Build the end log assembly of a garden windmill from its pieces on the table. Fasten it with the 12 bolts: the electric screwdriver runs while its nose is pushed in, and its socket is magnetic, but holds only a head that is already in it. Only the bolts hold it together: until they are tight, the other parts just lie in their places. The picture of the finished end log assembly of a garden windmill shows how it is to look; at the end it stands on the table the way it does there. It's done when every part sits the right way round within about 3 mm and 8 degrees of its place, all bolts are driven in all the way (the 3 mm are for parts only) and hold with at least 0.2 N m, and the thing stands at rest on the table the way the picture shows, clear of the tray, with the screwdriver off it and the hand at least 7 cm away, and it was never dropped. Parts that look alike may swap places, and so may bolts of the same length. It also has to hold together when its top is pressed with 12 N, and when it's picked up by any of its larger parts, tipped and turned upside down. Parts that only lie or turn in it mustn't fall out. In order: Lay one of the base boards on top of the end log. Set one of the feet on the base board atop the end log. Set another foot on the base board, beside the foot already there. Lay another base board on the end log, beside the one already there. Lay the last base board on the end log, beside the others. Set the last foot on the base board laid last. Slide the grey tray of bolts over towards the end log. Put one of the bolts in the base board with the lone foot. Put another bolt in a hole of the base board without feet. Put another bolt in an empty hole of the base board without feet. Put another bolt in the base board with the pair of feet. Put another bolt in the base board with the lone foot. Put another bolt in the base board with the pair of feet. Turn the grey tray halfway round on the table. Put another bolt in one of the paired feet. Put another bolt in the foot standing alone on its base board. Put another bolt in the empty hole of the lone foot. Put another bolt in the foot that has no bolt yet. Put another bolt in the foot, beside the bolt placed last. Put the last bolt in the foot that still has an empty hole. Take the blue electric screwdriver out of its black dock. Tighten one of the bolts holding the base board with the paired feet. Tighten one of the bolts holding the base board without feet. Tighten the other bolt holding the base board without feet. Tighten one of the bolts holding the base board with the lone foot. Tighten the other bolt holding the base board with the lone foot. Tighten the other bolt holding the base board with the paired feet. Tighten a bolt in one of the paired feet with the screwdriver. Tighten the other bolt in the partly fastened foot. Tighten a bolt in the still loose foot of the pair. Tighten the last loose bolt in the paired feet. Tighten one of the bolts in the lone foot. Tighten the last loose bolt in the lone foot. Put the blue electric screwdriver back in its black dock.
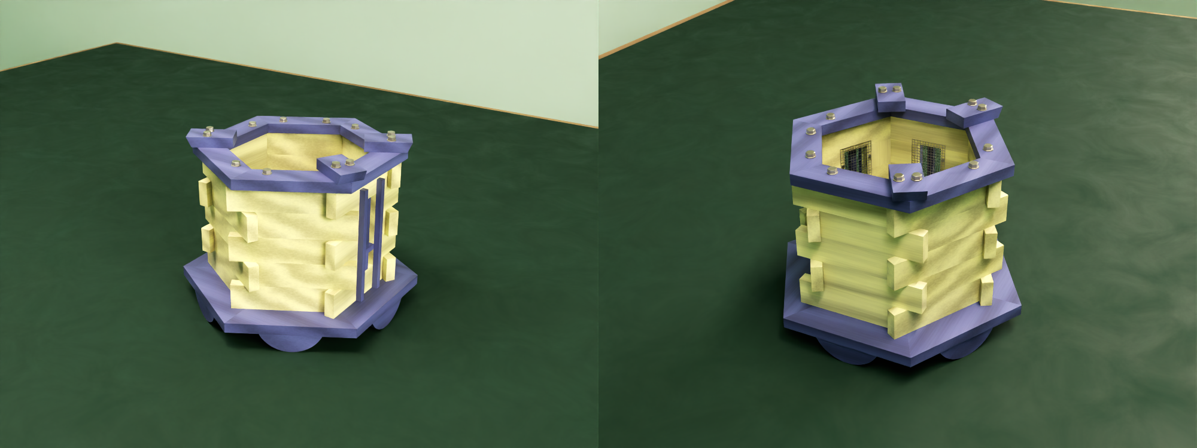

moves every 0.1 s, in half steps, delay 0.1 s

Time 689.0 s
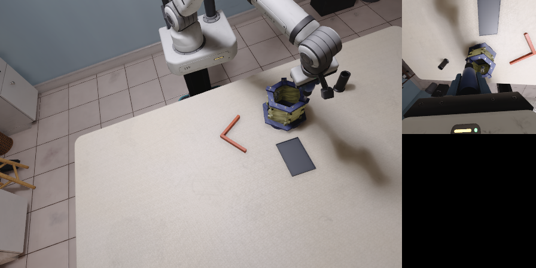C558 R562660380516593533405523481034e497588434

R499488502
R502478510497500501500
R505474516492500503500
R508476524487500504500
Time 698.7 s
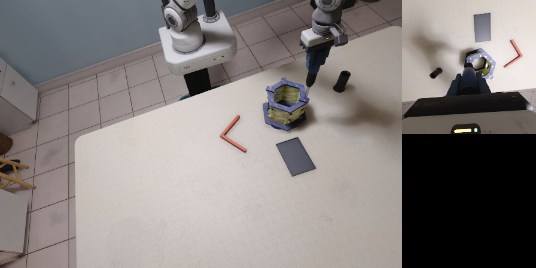C558 R570658399501600495403500476034e498573457

R500516500
hold
R501516498
hold
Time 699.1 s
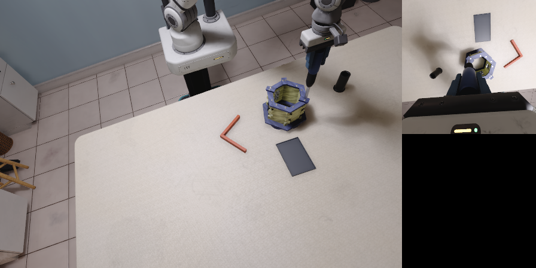C558 R570658399501600495403500476034e498573457

hold
hold
hold
hold
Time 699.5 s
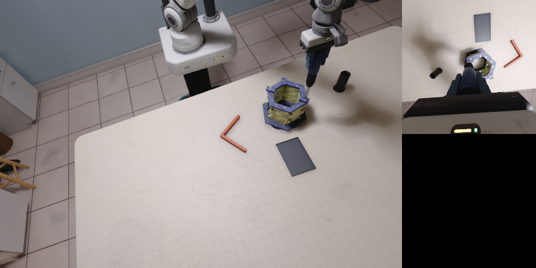C558 R570658399501600495403500475034e498573457

R500516500
hold
hold
R501514498
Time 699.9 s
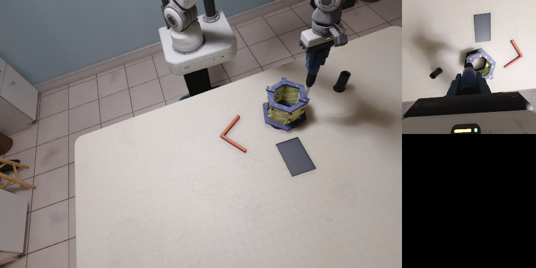C558 R570658399502600495403500476034e498573457

R504504500499500502500
R507494504498500504500
R508494506496500503500
R508498506495500504500
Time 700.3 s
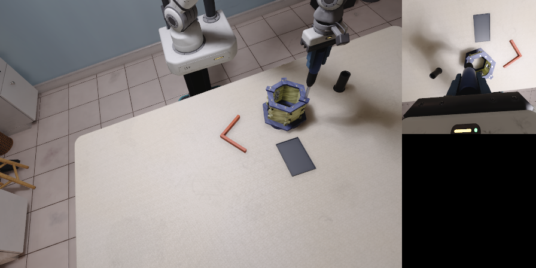C558 R571657399499600494403498476034e499574458

R512500506496500507500
R516500508495500509500
R520500510493500510500
R520502513492500512500
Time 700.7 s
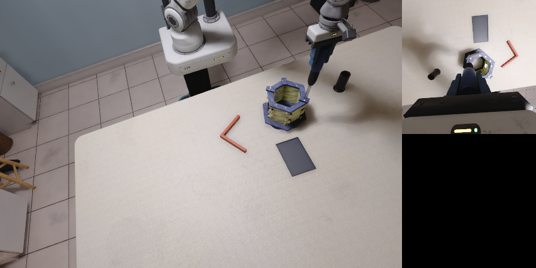C558 R573657401493599490403491476034e503576459

R523502512492500512500
R522504514492500512500
R522504514491500513500
R521506511491500513500
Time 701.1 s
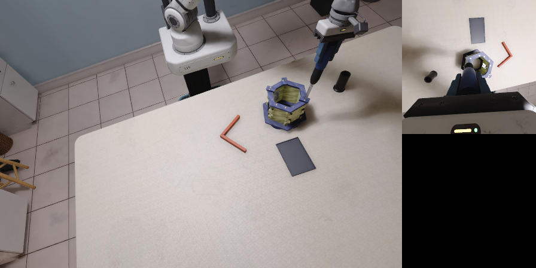C558 R578658404482597484405479477034e510580460

R521506511492500512500
R520506510492500512500
R517506511492500512500
R516506508495498511500
